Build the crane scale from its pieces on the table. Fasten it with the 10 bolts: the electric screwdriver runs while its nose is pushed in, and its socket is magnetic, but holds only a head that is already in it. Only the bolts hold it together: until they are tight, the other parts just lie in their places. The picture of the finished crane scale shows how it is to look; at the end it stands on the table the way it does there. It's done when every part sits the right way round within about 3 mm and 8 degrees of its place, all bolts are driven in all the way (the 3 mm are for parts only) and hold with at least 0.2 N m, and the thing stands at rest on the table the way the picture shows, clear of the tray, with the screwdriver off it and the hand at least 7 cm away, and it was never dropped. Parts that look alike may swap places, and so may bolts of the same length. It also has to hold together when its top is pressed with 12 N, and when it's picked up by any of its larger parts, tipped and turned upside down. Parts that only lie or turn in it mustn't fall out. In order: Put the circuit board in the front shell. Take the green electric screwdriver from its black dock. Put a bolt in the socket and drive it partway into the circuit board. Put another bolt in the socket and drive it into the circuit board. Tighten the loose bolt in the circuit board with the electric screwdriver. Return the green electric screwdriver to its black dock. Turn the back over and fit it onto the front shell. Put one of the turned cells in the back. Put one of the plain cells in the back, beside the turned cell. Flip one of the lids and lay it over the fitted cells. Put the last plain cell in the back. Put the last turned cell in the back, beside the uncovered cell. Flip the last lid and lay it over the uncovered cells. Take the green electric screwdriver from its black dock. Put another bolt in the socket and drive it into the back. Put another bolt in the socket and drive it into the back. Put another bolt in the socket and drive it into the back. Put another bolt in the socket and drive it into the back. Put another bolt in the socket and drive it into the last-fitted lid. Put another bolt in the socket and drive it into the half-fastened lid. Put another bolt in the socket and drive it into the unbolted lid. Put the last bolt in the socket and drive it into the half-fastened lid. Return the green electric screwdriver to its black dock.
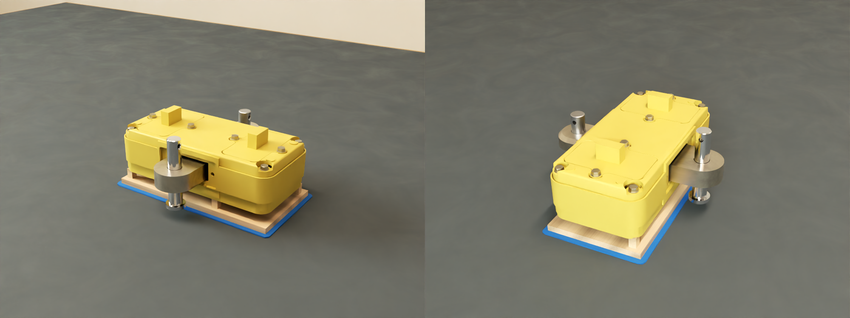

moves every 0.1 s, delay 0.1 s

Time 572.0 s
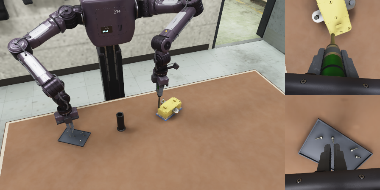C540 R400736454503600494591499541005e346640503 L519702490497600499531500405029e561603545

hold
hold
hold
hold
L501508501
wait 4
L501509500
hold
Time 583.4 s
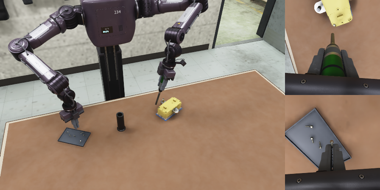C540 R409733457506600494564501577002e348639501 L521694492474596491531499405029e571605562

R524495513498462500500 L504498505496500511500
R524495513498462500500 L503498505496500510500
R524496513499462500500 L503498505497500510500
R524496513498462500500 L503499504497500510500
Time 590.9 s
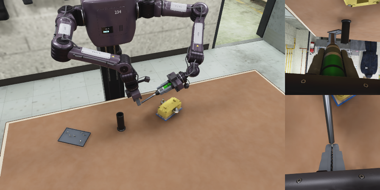C540 R491721488523597507531500405001e405627481 L519705497414543472531500405029e578626583

hold
hold
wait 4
R502497503500500499514
R502497503500500499507 L498499501
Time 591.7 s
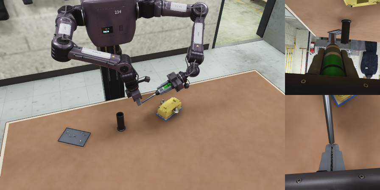C540 R492721488523597507531500405001e406627481 L519705497414543472531500405029e578626583

L500498502
L501497502
L501497502
hold
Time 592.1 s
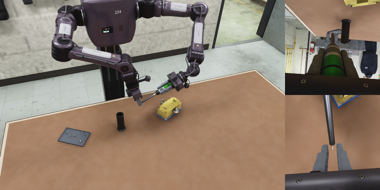C540 R492720489523597507531500405015e406627481 L519705498414543472532500405029e578625584

hold
hold
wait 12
L501497502
L506494503
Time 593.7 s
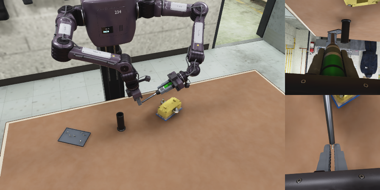C540 R492720489523597507531500405007e406627481 L520704498414543472532500405029e578625584

L512491504501500498500
L518488505503500491500
R494500499 L522485505505500484500
R481502496498498502500 L524483504507501476500
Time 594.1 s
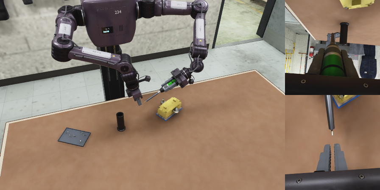C540 R492720489523597507531500405007e406627481 L526701499419552473532500405029e578623587

R467503493496497505500 L525483503509501471500
R456502491495496507500 L525484504510500468500e498477486
R451502490495495508500 L526487505511500468500
R450503489495495508500 L527491505511500468500
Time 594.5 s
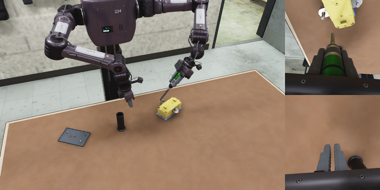C540 R477721485515599503536497407007e399625480 L538694501449584482531499405029e578615587

R449505487495496508500 L528494504510500469500e492477468
R449504486495496508500 L526496503509500472500
R449504486495495508500 L521499503507500477500
R450504484496495509500 L511506503504500487500
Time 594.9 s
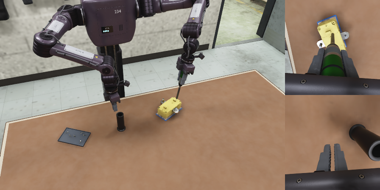C540 R455723479504600496543494410007e388621480 L550693502489599496531500405029e576605576

R450505482496496509500 L502509502
R451505481495496509500e483492504
R451505482495495509500
R451505482496495509500 L499498501500500499500
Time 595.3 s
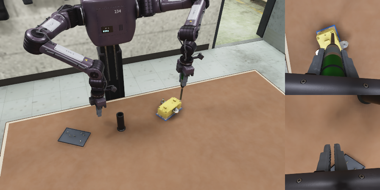C540 R434726471491599489550495414007e378618482 L552695503496600498531500405029e574604572

R451505481496495509500
R452504480496496509500
R452504481496496509500e482505507
R452505482495495509500 Le498498497
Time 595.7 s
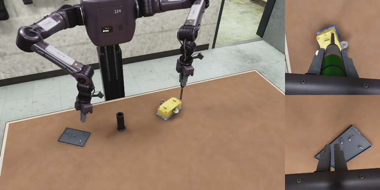C540 R413728462479596482557497418007e370616485 L552695503497600499531500405029e574604571

R454505484496495509500e481508508
R457507484496496508500e481513509 Le499496496
R463513488497497506500
R481513493
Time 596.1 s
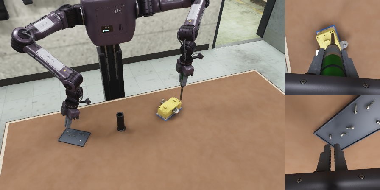C540 R393732455468591475562500422007e361620489 L552696503497600499531500405029e574603571

R495510498499500501500
R500506501
R500501501
hold
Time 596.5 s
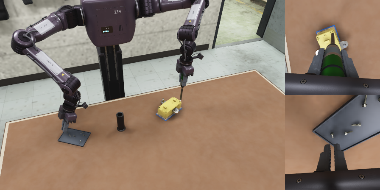C540 R390735453467591474563500422007e360622489 L552695503497600499531500405029e574604571

hold
hold
hold
hold
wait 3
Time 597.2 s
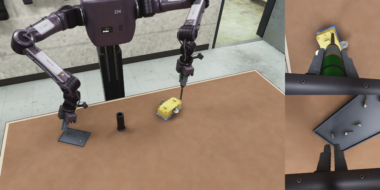C540 R390735453467591474563500422007e360622489 L552695503497600499531500405029e574604571

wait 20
L500499501
L500501501
L500503502
L500504502
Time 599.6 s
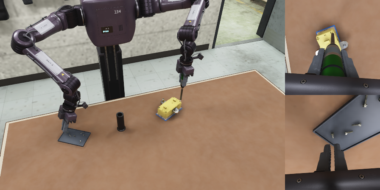C540 R390735453467591474563500422007e360622489 L552696503497600499531500405029e574604571

L500504502
L500502502
hold
hold
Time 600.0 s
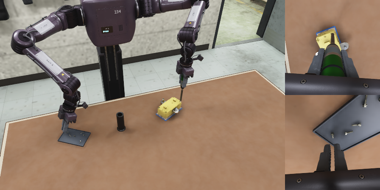C540 R390735453467591474563500422007e360622489 L552698503497600499531500405029e574605571

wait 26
L500499501
L500501501
L499503501
L499504501
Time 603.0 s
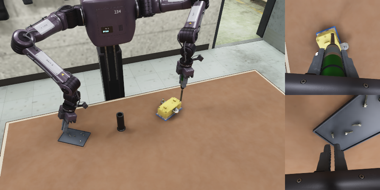C540 R390735453467591474563500422007e360622489 L552699503497600499531500405029e574605571

L500504501
L500503501
L500504501
L500506501
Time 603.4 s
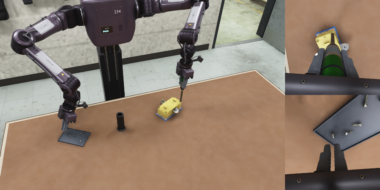C540 R390735453467591474563500422007e360622489 L552700503497600499531500405029e574605571

L500506501
L499505501
hold
hold
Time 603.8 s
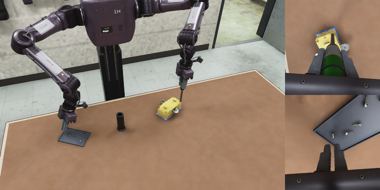C540 R390736453467591474563500422007e360622489 L552701503497600499531500405029e574606570

L500504501
hold
hold
L500504502
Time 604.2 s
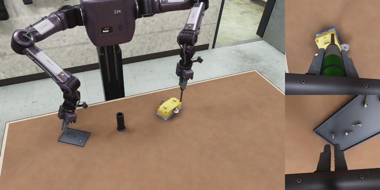C540 R390736453467591474563500422007e360623489 L552701503497600499531500405029e574606570

hold
hold
hold
L499505501
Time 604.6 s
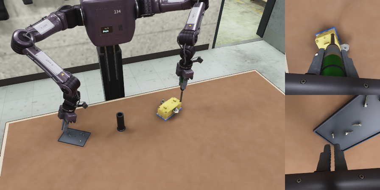C540 R390736453467591474563500422007e360623489 L552701503497600499531500405029e574606570

hold
L500505502
L500505502
hold
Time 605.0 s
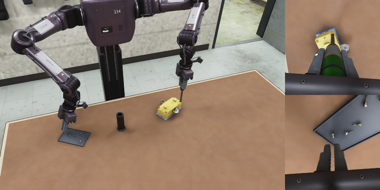C540 R390736453467591474563500422007e360622489 L552701503497600499531500405029e574606570

hold
hold
L500505502
hold
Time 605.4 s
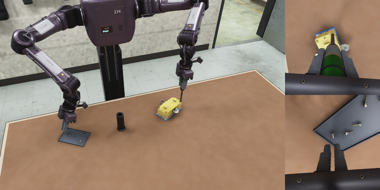C540 R390736453467591474563500422007e360623489 L552701503497600499531500405029e574606570

hold
L500505502
hold
hold
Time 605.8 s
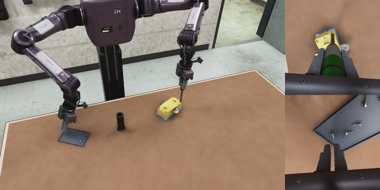C540 R390736453467591474563500422007e360623489 L552702503497600499531500405029e574606570

hold
L500505502
hold
L500505501
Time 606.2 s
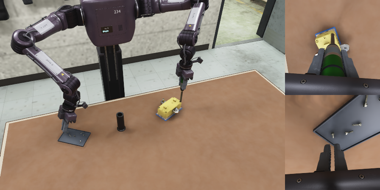C540 R390735453467591474563500422007e360623489 L552702503497600499531500405029e574606570

hold
L500506501
hold
hold
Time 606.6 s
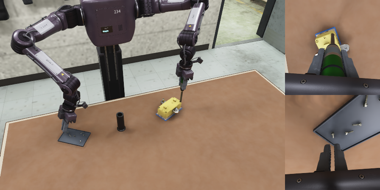C540 R390735453467591474563500422007e360622489 L552702503497600499531500405029e574606569

L500506502
hold
hold
hold
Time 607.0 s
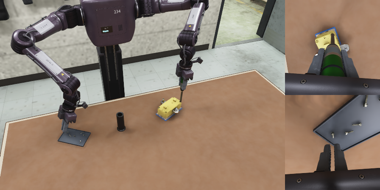C540 R390736453467591474563500422007e360623489 L552702503497600499531500405029e574606570

L500506502
hold
L500507501
hold
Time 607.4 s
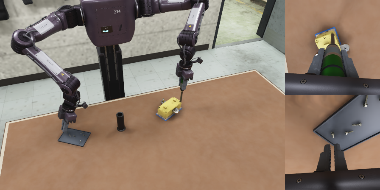C540 R390735453467591474563500422007e360623489 L552702503497600499531500405029e574606570

hold
hold
L500506502
hold
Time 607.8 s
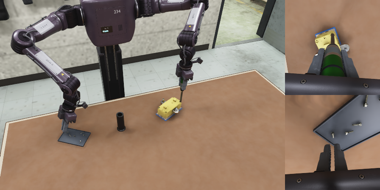C540 R390736453467591474563500422007e360623489 L552702503497600499531500405029e574606569

hold
hold
hold
hold
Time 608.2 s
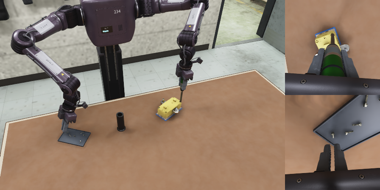C540 R390735453467591474563500422007e360623489 L552702503498600499531500405029e574606569

hold
hold
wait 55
R501500501 L500504502
R501503501 L500501502
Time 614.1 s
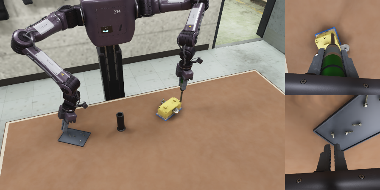C540 R390735453467591474563500422007e360623489 L552702503497600499531500405029e574606569

R502505501500499500500 L499497501
R502505501 L499494501
R501504500500499500500 L500489501
R500505501 L500482501
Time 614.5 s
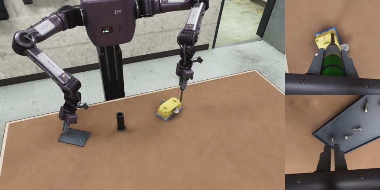C540 R391738453467591474564500423007e361624489 L552701503497600499531500405029e574606570

R500506501499499500500 L499481502
R500506501 L498484502
R501505501 L499489501e498493498
R503503501 L500495501
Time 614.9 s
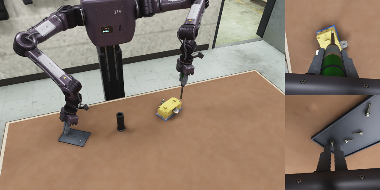C540 R391740453468591473564500424007e362625488 L552693503497600498531499405029e574604572

R505501501
R505498501
R503496502501500499500
R501494501502500497500
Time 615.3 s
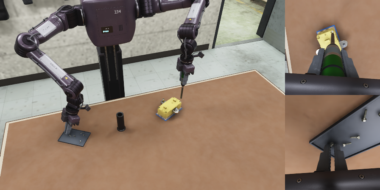C540 R393741453468591473565500424007e364625488 L552693503497600499531500405029e574603572

R499494501505500494500
R498495501508500490500
R498496501510500488500
R498495500511500487500
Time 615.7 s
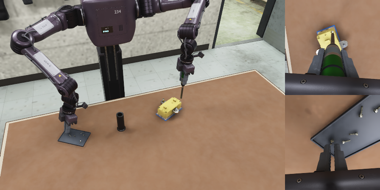C540 R393738453478596481564500423007e358623490 L552693503497600499531500405029e574603572

R499495500510500488500
R500496501507500490500
R500497502504500494500
hold
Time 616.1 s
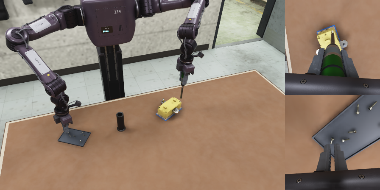C540 R393737453494600494564500424007e351622495 L552693503497600499531500405029e574603572

hold
hold
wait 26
R499500501500501501500
R499500501499503503500
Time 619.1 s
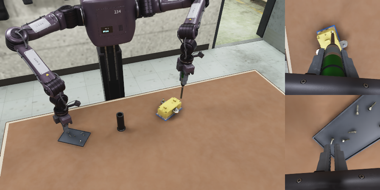C540 R393737453494600495564500423007e351622495 L552693503497600499531500405029e574603572

R500501500497506505500
R500502500495509508500
R499502501494512511500
R498501502494513512500
